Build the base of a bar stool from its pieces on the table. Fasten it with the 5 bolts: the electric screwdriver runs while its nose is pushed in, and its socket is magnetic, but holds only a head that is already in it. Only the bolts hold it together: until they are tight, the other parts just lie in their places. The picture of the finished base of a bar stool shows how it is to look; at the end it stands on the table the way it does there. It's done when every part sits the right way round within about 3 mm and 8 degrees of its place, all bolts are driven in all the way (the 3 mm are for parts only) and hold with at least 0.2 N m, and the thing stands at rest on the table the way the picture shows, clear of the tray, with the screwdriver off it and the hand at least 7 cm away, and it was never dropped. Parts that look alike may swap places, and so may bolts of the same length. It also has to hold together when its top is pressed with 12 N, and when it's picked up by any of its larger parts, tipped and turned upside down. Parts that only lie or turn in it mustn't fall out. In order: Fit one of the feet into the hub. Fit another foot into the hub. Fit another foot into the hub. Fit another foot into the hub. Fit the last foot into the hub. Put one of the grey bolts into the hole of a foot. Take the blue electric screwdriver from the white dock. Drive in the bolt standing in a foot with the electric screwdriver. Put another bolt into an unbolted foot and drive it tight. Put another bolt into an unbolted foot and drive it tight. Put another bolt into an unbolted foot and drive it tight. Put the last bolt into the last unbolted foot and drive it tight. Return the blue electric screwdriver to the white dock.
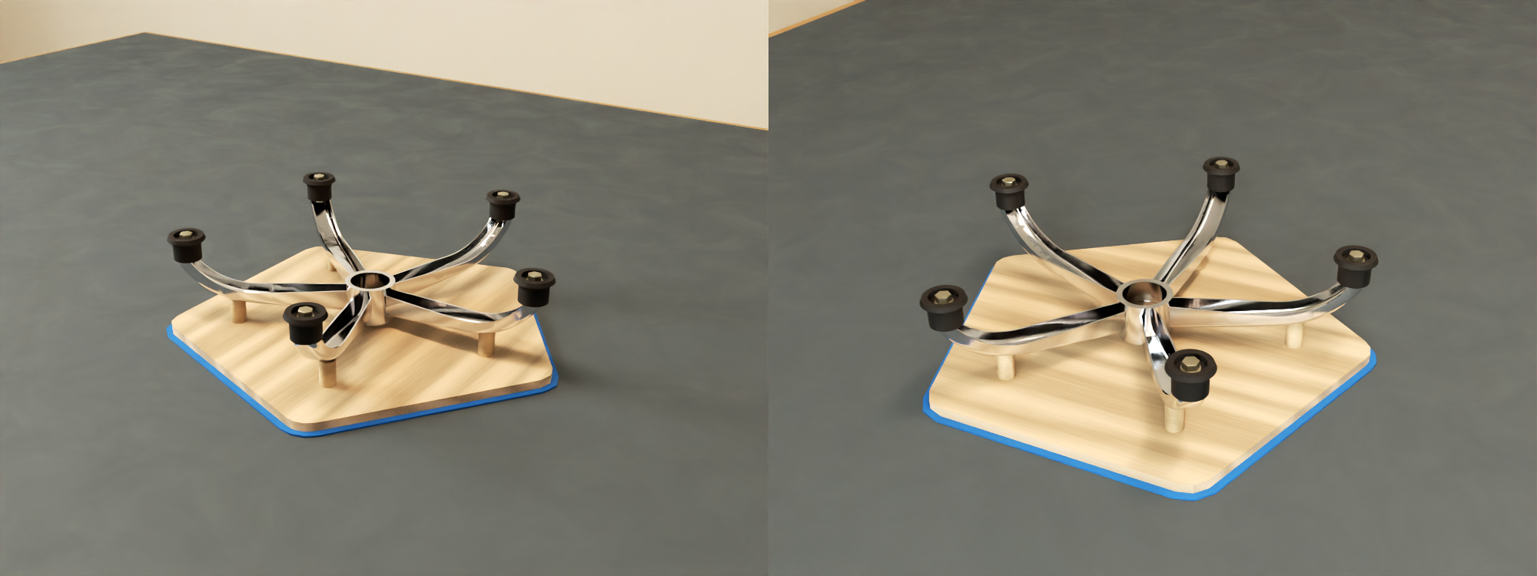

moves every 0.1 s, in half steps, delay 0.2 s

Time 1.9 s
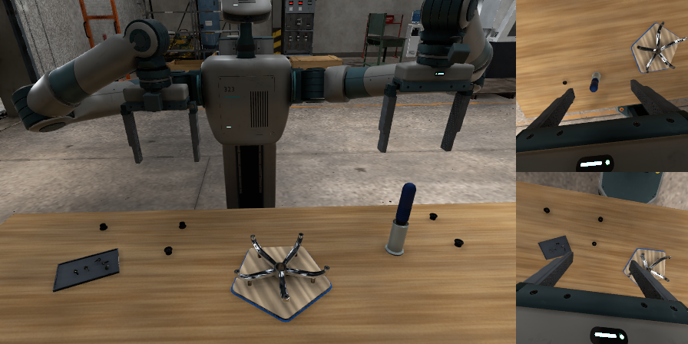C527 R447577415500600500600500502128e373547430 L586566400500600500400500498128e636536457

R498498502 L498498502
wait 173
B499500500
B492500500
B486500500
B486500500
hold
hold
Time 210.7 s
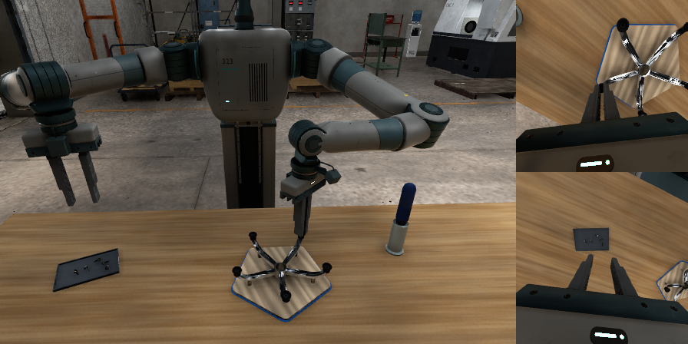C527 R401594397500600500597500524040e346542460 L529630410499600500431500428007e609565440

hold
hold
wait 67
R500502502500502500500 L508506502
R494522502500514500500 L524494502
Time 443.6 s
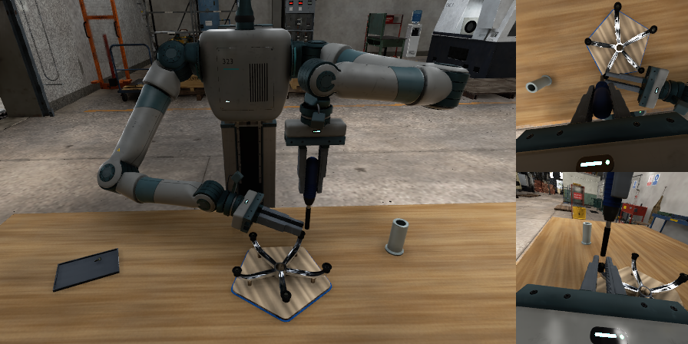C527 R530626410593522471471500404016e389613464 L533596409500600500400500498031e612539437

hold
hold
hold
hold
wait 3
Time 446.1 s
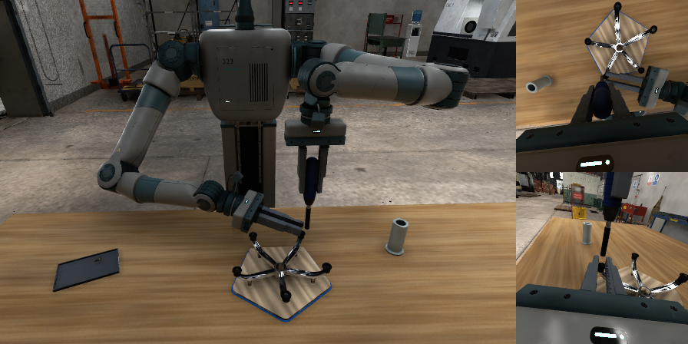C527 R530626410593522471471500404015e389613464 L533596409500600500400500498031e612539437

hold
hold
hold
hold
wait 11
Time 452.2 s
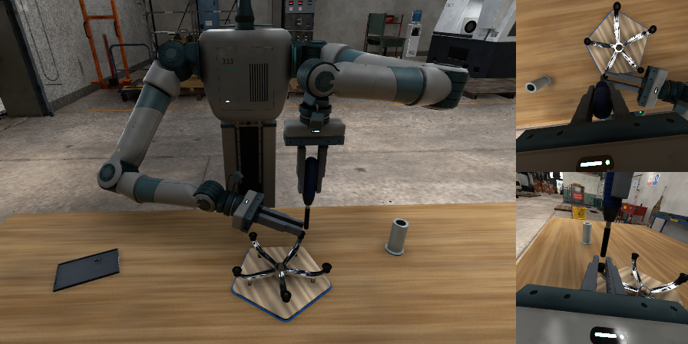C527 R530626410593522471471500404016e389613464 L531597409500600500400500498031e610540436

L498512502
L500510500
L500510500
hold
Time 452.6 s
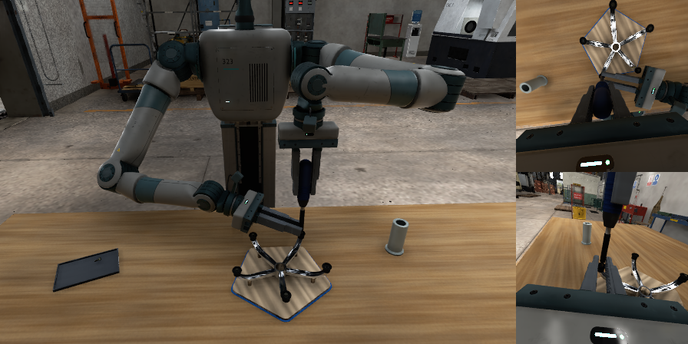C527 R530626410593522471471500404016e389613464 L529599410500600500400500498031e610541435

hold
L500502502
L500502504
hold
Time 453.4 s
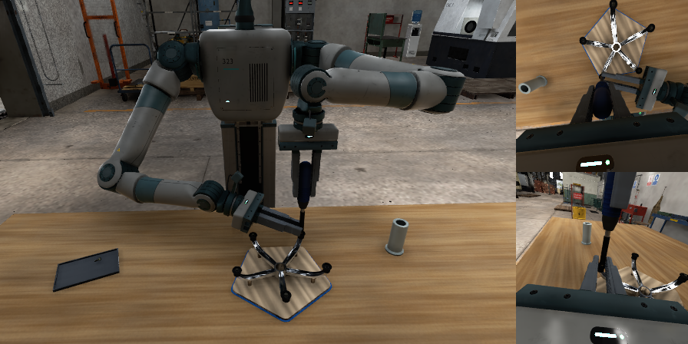C527 R530626410593522471471500404016e389613464 L529600410500600499400500498031e610542436

hold
hold
hold
hold
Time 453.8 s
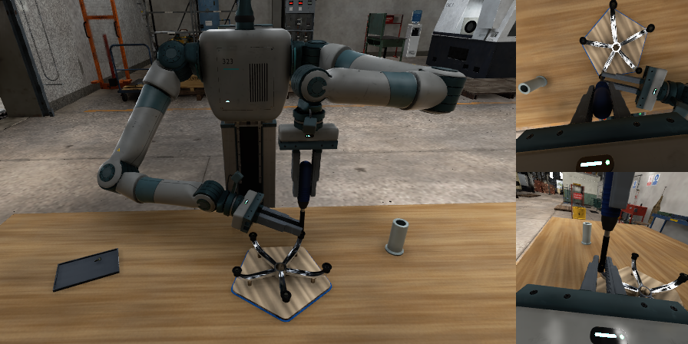C527 R530626410593522471471500404016e389613464 L529600410500600498400500498031e610542436

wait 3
L500508504
L500510502
hold
L500508502
L500508504
L500510504
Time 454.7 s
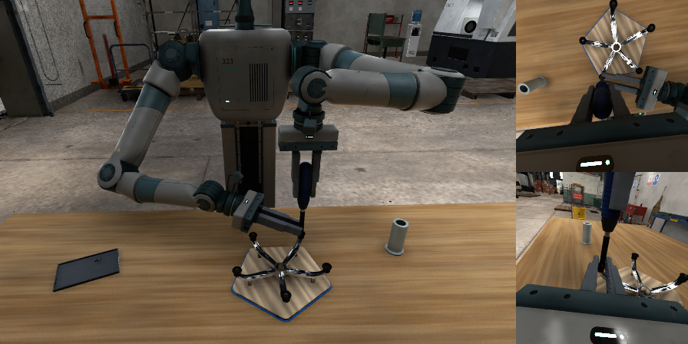C527 R530626410593522471471500404016e389613464 L529600410500600499400500498031e610542436

hold
L500510504
hold
L500510504
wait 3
L502512504
hold
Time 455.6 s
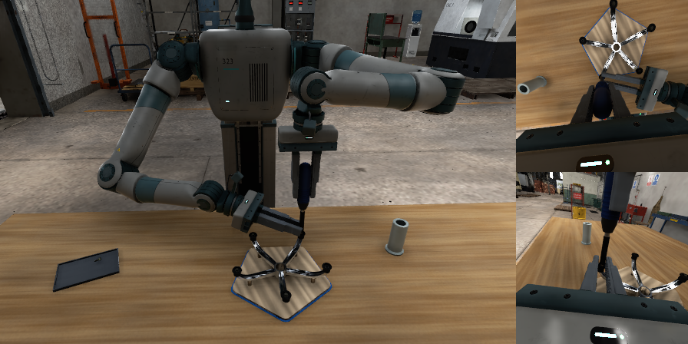C527 R530626410593522471471500404016e389613464 L529601410500600499400500498031e610542436

hold
L500510504
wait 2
L500512504
hold
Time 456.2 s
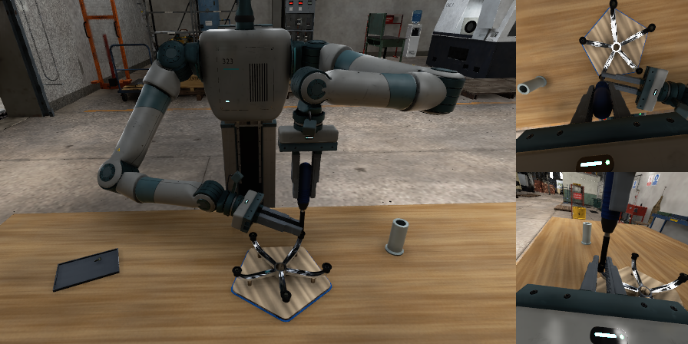C527 R530626410593522471471500404016e389613464 L529601410500600499400500498031e610542436

hold
L502510504
hold
hold
L500512504
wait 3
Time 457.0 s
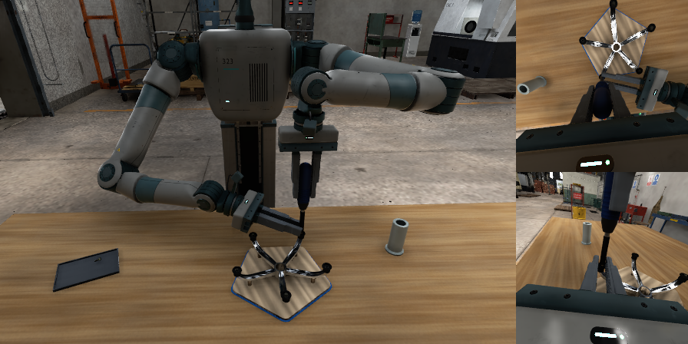C527 R530626410593522471471500404016e389613464 L529601410500600499400500498031e610542436

L502510504
hold
hold
hold
L500512504
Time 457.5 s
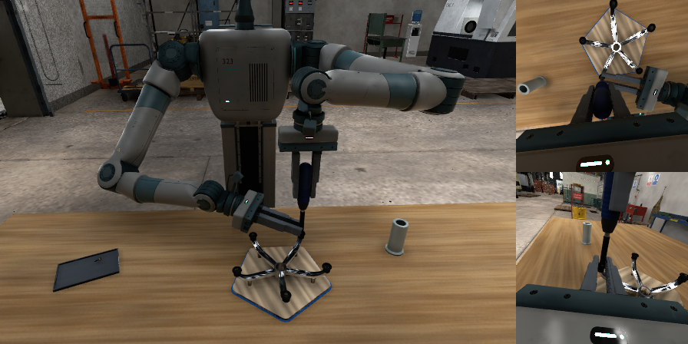C527 R530626410593522471471500404016e389613464 L529601410500600499400500498031e610542436

hold
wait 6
Le490570502
hold
hold
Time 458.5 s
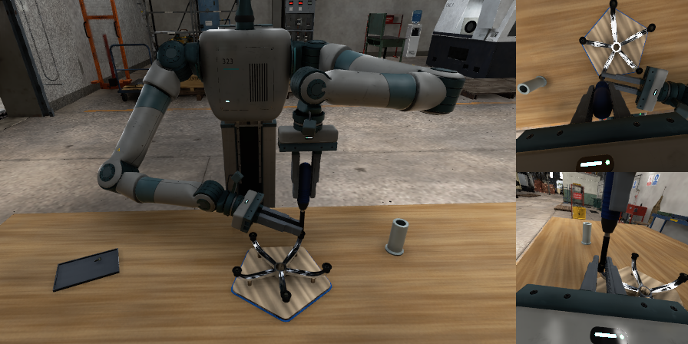C527 R530626410593522471471500404016e389613464 L529601410500600499400500498031e610544436

hold
hold
hold
hold
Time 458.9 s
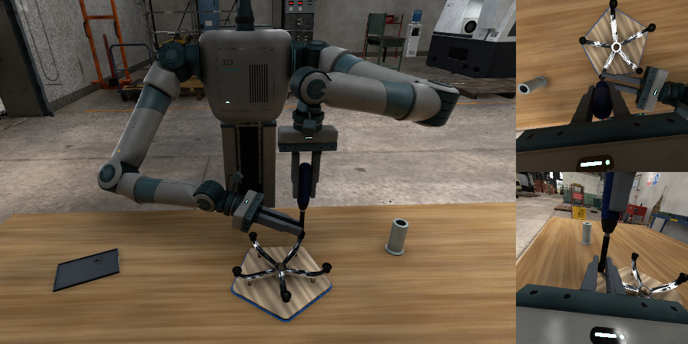C527 R529626410593522471471500404016e389614464 L529601410500600499400500498031e609550436

hold
hold
hold
hold
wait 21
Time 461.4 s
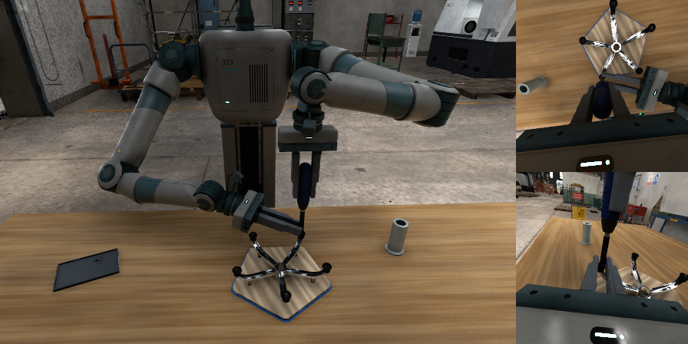C527 R529626410593522471471500404016e389614464 L529601410500600499400500498031e609550436

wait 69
R498516502 L502506502
R498512502 L502500502e502490500
R500508502 L502496504e504478500
R500504502 L502492504e504470500
L500492506
hold
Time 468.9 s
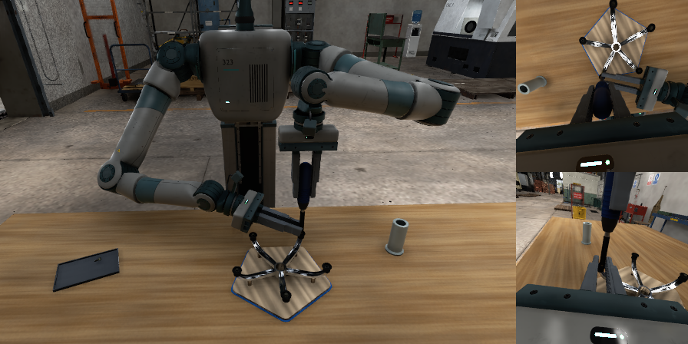C527 R529626410593523472471500404015e389613464 L529600410500600499400500498031e609547436

hold
R500504504500500502497 L500496502
hold
hold
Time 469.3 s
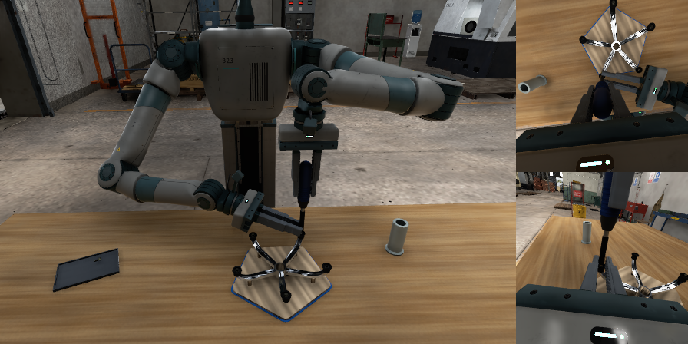C527 R530626410593524472471500404016e390613464 L529600410500600500400500498031e609546436

hold
hold
R498506502
R498508502
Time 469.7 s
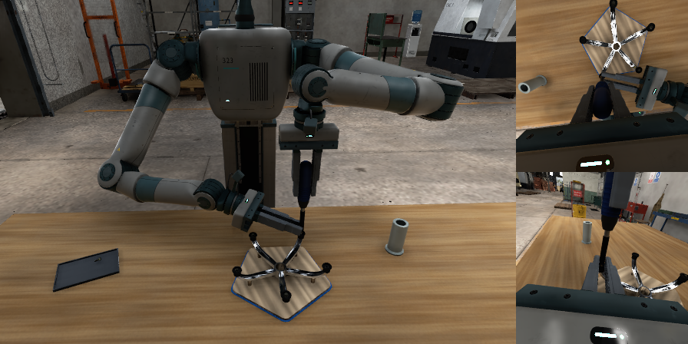C527 R530626410593524472471500404013e390613464 L530600410500600500400500498031e610546436

R498514502
R498518502
R498520502
hold
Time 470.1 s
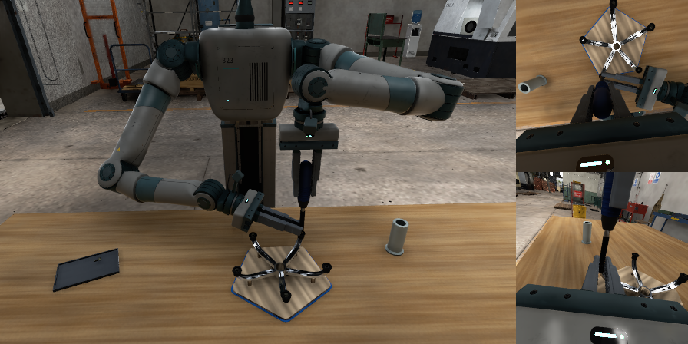C527 R530626410593523472471500404013e389613464 L530600410500600500400500498031e610546436

hold
hold
hold
hold
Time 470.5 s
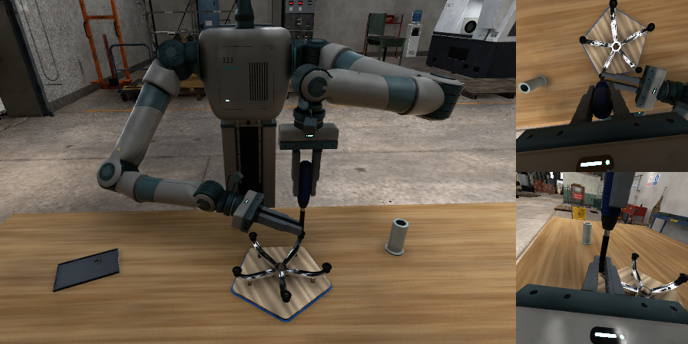C527 R530626411593522471471499404013e389612464 L530599410500600500400500498031e610546436

L500498502
hold
hold
hold
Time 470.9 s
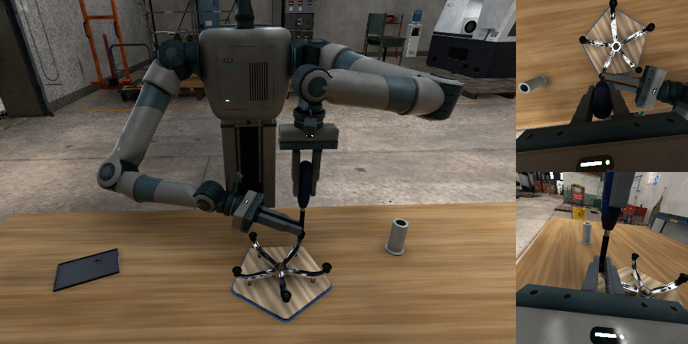C527 R530626411593522471471499404013e389612464 L529600410500600500400500498031e609546436

hold
hold
hold
hold
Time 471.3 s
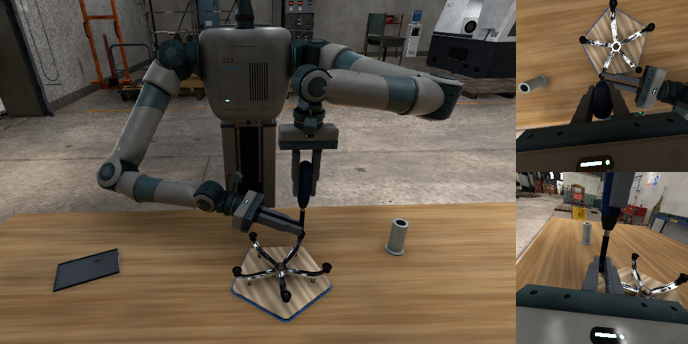C527 R530626411593522471471499404013e389612464 L529600410500600500400500498031e609546436

hold
hold
hold
hold
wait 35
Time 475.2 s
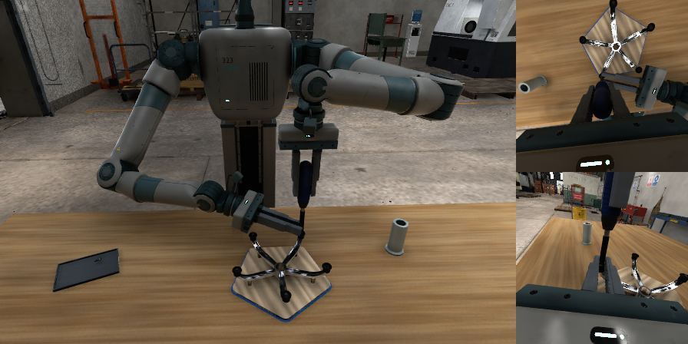C527 R530626411593522471471499404013e389612464 L529600410500600500400500498031e609546436

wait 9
L500498502
L500506502
L500510502
L500514500
L500516500
L500516500
hold
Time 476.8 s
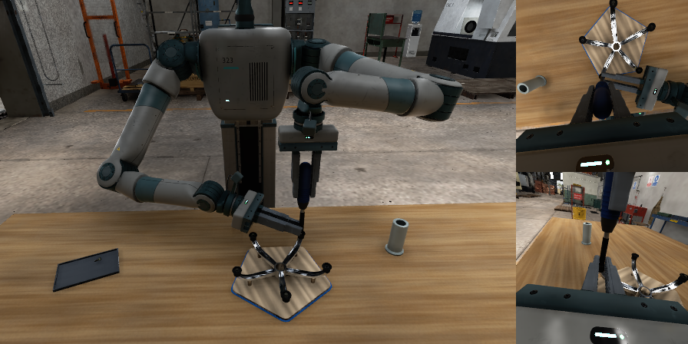C527 R530626410593522471471499404013e389612464 L529601410500600499400500498031e609547436

L502510502
hold
L502510502
hold
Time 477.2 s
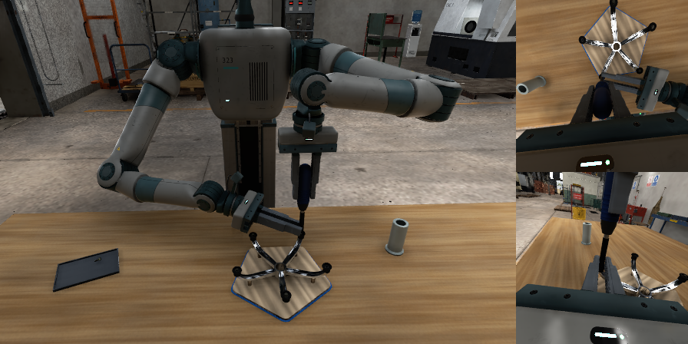C527 R529626410593522471471499404013e389612464 L529602410500600499400500498031e609547436

L500512502
hold
hold
hold
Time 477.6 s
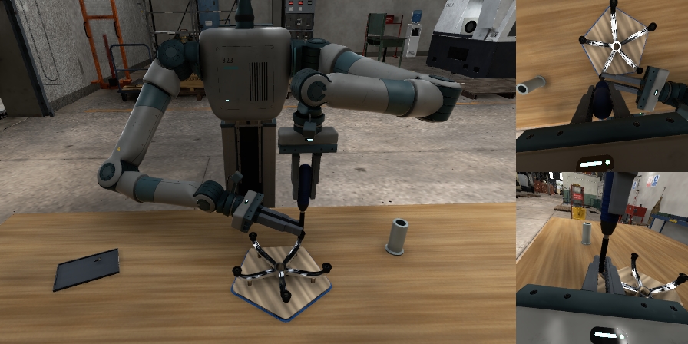C527 R529626410593522471471499404013e389612464 L529602410500600499400500498031e610547436

hold
L502510502
L502512502
hold
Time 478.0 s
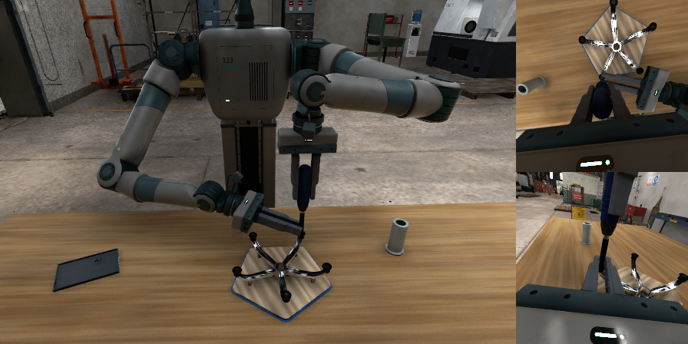C527 R529626410593522471471499404013e389612464 L529602410500600499400500498031e609547436

hold
hold
hold
hold
